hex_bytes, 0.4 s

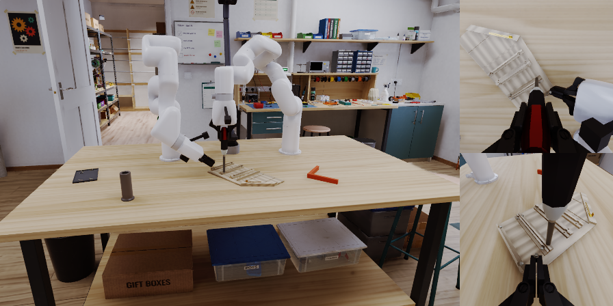R -94 423 1240, 79 59 14, 14 6 -99, 2. L -24 296 1225, 0 100 0, -98 0 -17, 28. Camera 1245, 0 30 96, 100 0 0

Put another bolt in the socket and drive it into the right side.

75981292080183B75DFFF803804809800800800FFB
